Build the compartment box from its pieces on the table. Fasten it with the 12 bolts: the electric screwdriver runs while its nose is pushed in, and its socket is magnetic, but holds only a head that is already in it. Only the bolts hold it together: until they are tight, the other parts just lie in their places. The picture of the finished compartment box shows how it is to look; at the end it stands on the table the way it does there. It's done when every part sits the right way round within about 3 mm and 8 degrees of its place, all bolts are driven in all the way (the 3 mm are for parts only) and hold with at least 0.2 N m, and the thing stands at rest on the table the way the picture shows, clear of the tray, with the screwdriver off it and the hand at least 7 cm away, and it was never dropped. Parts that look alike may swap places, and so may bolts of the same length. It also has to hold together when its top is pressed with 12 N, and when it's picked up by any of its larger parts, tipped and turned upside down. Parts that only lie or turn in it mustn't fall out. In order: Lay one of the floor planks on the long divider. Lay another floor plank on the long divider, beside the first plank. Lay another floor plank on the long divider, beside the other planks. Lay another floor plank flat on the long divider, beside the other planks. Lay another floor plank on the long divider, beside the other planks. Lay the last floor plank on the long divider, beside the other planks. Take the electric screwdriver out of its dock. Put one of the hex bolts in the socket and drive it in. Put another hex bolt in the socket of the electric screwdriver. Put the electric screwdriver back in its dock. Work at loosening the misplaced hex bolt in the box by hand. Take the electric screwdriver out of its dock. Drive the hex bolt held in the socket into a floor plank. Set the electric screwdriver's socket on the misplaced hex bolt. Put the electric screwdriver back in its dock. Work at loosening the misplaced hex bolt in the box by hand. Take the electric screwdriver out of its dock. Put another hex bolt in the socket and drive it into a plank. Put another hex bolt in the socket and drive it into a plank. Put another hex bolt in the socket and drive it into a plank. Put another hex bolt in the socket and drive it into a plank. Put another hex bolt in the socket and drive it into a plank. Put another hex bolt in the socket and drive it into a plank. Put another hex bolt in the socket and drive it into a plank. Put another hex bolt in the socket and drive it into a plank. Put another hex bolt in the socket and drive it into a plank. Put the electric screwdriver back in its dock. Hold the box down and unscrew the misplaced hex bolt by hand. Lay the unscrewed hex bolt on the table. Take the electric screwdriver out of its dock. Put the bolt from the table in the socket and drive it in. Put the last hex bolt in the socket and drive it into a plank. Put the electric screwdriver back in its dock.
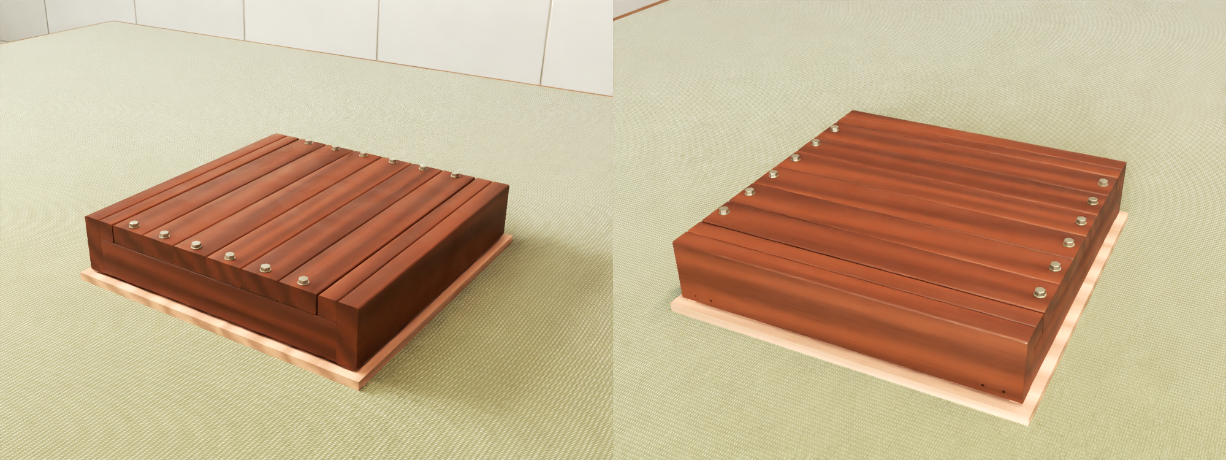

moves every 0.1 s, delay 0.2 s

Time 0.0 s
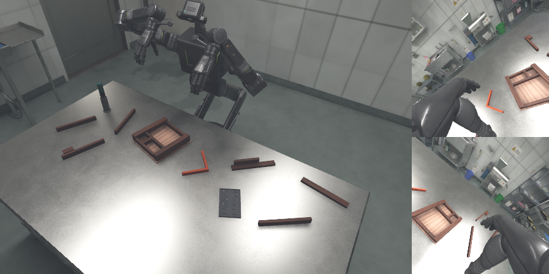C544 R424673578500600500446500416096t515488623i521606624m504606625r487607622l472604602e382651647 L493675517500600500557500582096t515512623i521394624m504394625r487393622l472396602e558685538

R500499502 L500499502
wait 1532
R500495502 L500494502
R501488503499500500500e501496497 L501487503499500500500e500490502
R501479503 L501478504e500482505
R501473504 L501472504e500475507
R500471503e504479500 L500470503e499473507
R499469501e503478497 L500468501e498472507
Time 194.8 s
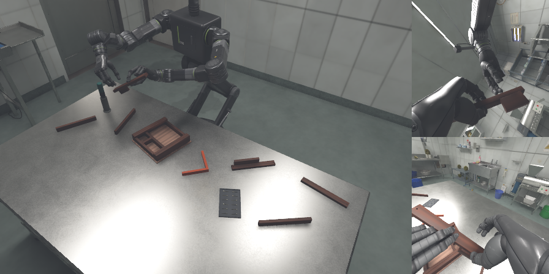C544 R388687543549587490482499402044t515518625i524576625m506576625r490540566l478539560e381680643 L409687541447520418550586489009t515465624i524442625m506441625r490457556l478458551e511672548

B501522528
B501536545
B500547557
B499552563
B499553565
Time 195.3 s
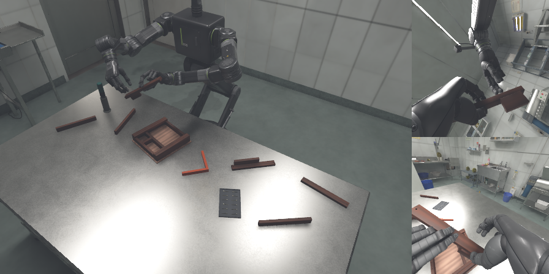C544 R409687527551586495492499400044t515518625i524576625m506576625r490540566l478539560e393679627 L429687528456520412552585494009t515465624i524441625m506441625r490457556l478458551e531672544

B499548559
B499538548
B500526533
B500512516
B502508511
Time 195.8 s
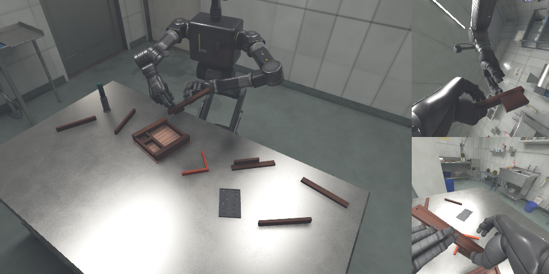C544 R463687499550587506513499401044t515518625i524576625m506576625r490540566l478539560e425680593 L483687504475520405551586505009t515465624i524442625m506441625r490457556l478458551e578672543

B506515521
B511528538
B514540553
B516548562
B516551566
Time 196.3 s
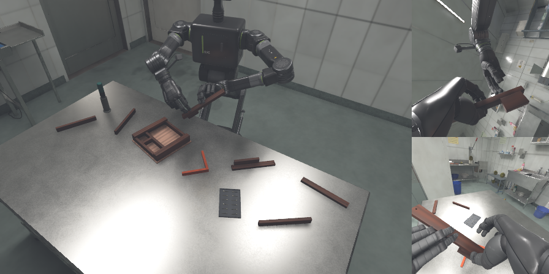C544 R482687490550586510522498403044t515518625i524576625m506576625r490540566l478539560e438679580 L502687497485520403551585510009t515465624i524441625m506441625r490457556l478458551e594672543

B515549563
B513542556
B510530542
B506518525
hold
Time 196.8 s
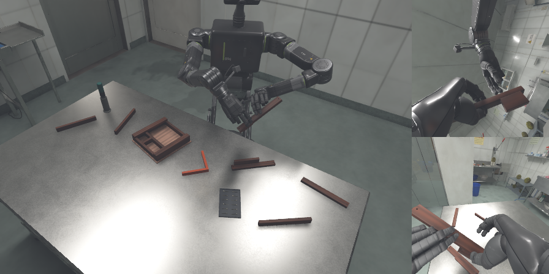C544 R543687471545587521544499410044t515518625i524576625m506576625r490540566l478539560e477680549 L560687482506521402547586521009t515465624i524442625m506441625r490457556l478458551e638672549

hold
hold
hold
hold
hold
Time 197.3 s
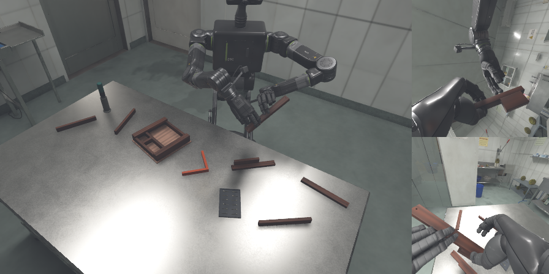C544 R547687470546586522546499411044t515518625i524576625m506576625r490540566l478539560e484680544 L565687482509520402547585522009t515465624i524442625m506441625r490457556l478458551e645672551

hold
hold
hold
hold
hold
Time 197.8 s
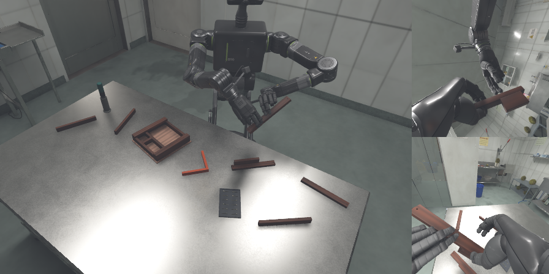C544 R549687470545586522546499411044t515518625i524576625m506576625r490540566l478539560e485679544 L566687481509520403547586522009t515465624i524442625m506441625r490457556l478458551e646672551

hold
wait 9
Li498510496
hold
hold
hold
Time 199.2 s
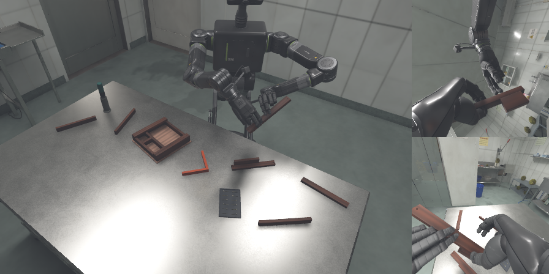C544 R549687470545586522546499411044t515518625i524576625m506576625r490540566l478539560e485680544 L566687481509520403547586522009t515465624i524442625m506441625r490457556l478458551e646672551

R500500502
R502505503501500499500
R504510504
R505512505502500499500
R505511505
R505510505501499499500 Lm499509495
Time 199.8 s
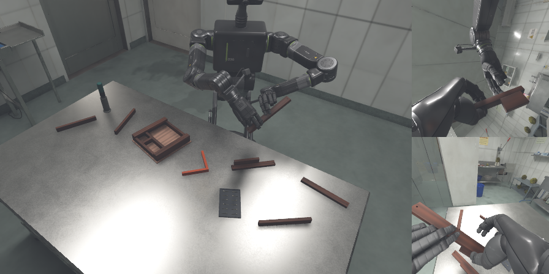C544 R550690471546586523546500411044t515518625i524576625m506576625r490540566l478539560e485681544 L566687481509520403547586522009t515465624i524442625m506441625r490457556l478458551e646672551

R504508504
R502505503 Lm500509496
R501503503 Lm500508496
hold
hold
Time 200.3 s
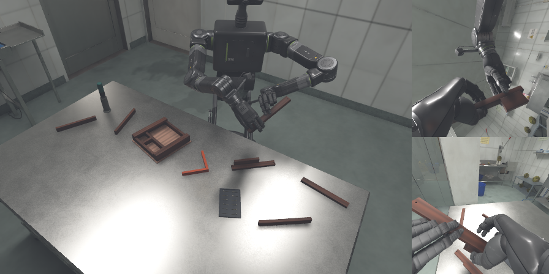C544 R553695472546585525547501412044t515518625i524576625m506576625r490540566l478539560e486685545 L566687481509520403547586522009t515465624i523442625m506442625r490457556l478458551e646672551

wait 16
Rt500503500i500499500m500499500
Rt500507500i500495500m500495500
hold
Rt500506500i500495500m500495500
Rt500505500i500495500m500495500
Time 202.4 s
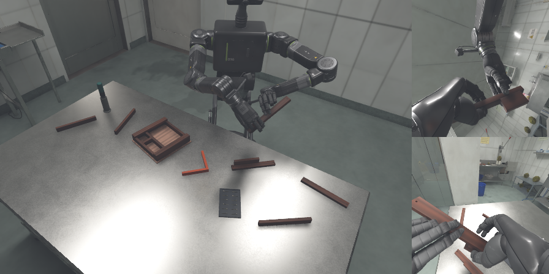C544 R553695472546585525547501412036t515522625i524573625m506573625r490540566l478539560e486686545 L566687481509520403547586522009t515465624i523442625m506442625r490457556l478458551e646672551

Rt500505500i500495500m500495500
Rt500505500i500495500m500495500 Lm500508497
Rt500500499i500495500m501500500
Rt501509497i499496499m500496498
Rt502522493i499492497m500491496r500501498l501500498
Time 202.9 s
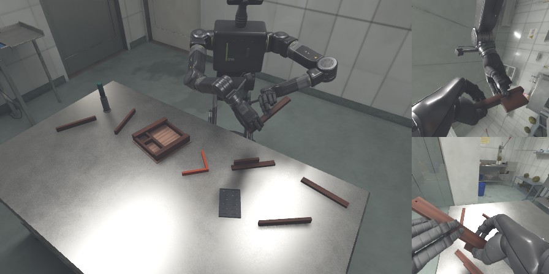C544 R553695472546585525547501412025t515527625i524567626m506567626r490540566l478539560e486686545 L566687481509520403547586522009t515465624i523442625m506442625r490457556l478458551e646672551

Rt503532488i498487495m499486494r500500497
Rt503531488i498486495r500500497l501500497
Rm499486494r500500497
Ri498485495r500500497l501500497 Lm499508496
Rr500500497
Rr500500497l500500498
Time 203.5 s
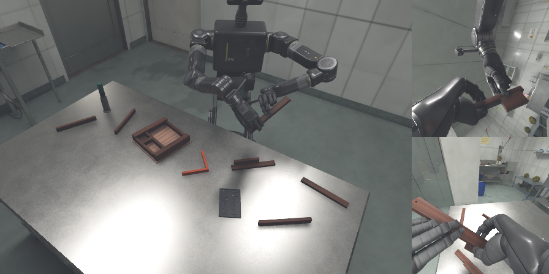C544 R553695472546585525547501412022t515529624i524566625m506566625r490540562l479539556e486686545 L566687481509520403547586522009t515465624i524442625m506442625r490457556l478458551e646672551

Rr500501497l500500498
Rl500501498
hold
Rr499501499l500501499
Rl500501499
Rr500501499
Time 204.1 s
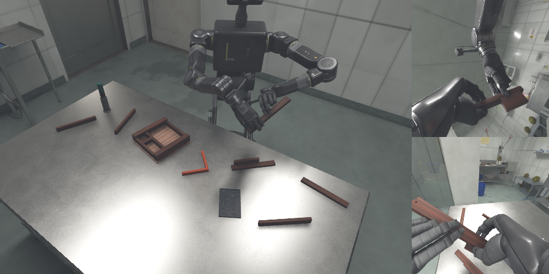C544 R553695472546585525547501412022t515529624i524566625m506566625r490541557l479541552e486686545 L566687481509520403547586522009t515465624i524442625m506442625r490457556l478458551e646672551

Rr500501499l500501499
Rr500501499
Rr500501499
Rr500501499
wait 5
Lt501482494
hold
hold
hold
Lt501485495i499508497m500506497
Lt501494498i500503499m500503499
Lt500501500i500499500m500499500
Lt500501500
Lt500501500i500498500m500498500
Lt500502500i500498500m500498500
Lt500504500i500496500m500496500
Lt500509500i500490500m500490500r500500503l500500503
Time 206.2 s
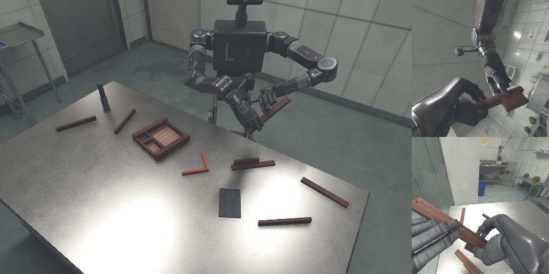C544 R553695472546585525547501412022t515529624i524566625m506566625r490543556l478542551e486686545 L566687481509520403547586522013t515468625i524440625m506440625r490457556l478458551e646672551

R499498501 Lt500509500i500490500m500490500r500502506l500501504
Lr500504505l501502506
Lr500502505
Li500499500r500500504l500500502
Ll500500502
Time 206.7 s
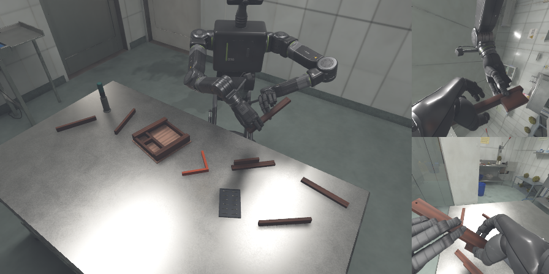C544 R553695472546585525547501412022t515529624i524566625m506566625r490543556l478542551e486686545 L566687481509520403547586522034t515477625i524429625m506429625r490459561l478460555e646672551

Rm499486495 L499498508r500500502
L498496516
L500496521502500500500
L504496522504500501500l501501501
L511497520507500502500e513494509
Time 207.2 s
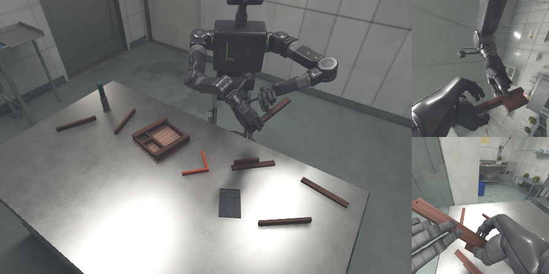C544 R553695472546585525547501412022t515529624i524566625m506566625r490543556l478542551e486686545 L566686485509521403547586522036t515478625i524428625m506428625r490460566l478460559e646673551

L516499517510500503500
L522502513514500503500
L526503509516499504500
R498497501 L528504507518499504500e527488527
R497496500 L529505506519500505500
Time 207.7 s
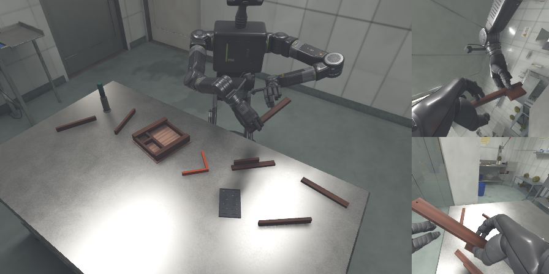C544 R553695472546585525547501412022t515529624i524566625m506566625r490543556l478542551e486686545 L574687494508538408543582537036t515478625i524428625m506428625r490460566l479461560e655670558

R492496501 L529504506518500505500
R486499503500499501500 L530506506519500505500m501499500
R476502505500498502500 L529505506519500505500
R470505507499498503500 L528505505519500505500e519490532
R461509509499497503500 L528506505519499504500
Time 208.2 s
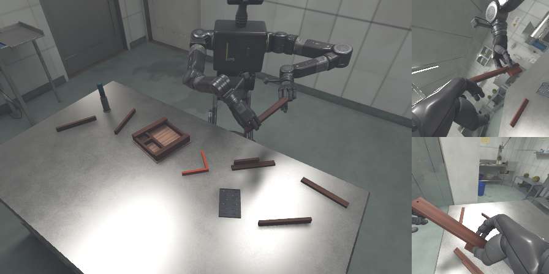C544 R549694473545585525547501412022t515529624i523566625m506566625r490543556l478542551e484685545 L589692497503566425536569563036t515478625i524428625m506428625r490460566l479461560e668665574

R456511512499496504500 L528506505518499504500
R453515512500496505500 L529507506519500505500
R453516512500495505500 L530506505519500505500
R453516512500495504500 L527505505517500504500
R452516513500495504500 L522505504514499504500
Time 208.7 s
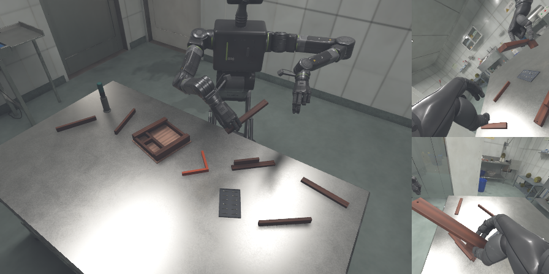C544 R528701477537589526552503415022t515529624i523566625m506566625r490543556l478542551e471691549 L604696500497587451530547583036t515478625i524428625m507427625r490460566l479461560e676662589

R451515513500496505500 L516503503510499503500
R451514513499496505500 L510502502508500502500
R452514513499495504500 L505500502
R453516513500495504500
R454516513500496505500
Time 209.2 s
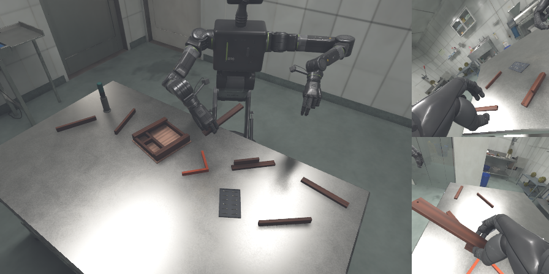C544 R503709483528592528558507419022t515529624i523566625m506566625r490543556l478542551e457696555 L614699502492595470527531591036t515478625i524428625m507427625r490460566l479461560e679663596

R453514514500496505500
R452514514499495505500
R453514513499495504500t503529489e477500515 L499499501
R453516513500496505500
R452517512500496505500
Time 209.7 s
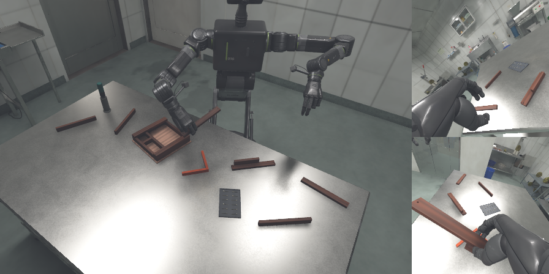C544 R478718489518594528564511424022t515529624i523566625m506566625r490543556l478542551e445698563 L614699502492595470527531591036t515478625i524428625m507427625r490460566l479461560e679663596

R452516512499496505500
R451516512499496505500
R453515513500496505500
R455515513500495504500
R461516511499496504500i498484495
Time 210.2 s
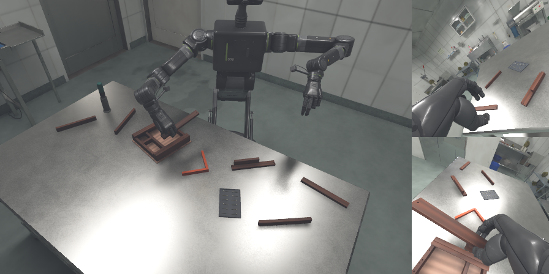C544 R453727495507596528568516429022t515529624i523566625m506566625r490543556l478542551e435698571 L614699502492595470528531591036t515478625i524428625m507427625r490460566l479461560e679663596

R466518510499497504500
R475520508500498503500
R484522506500498502500
R492521503t502529489
R497518501
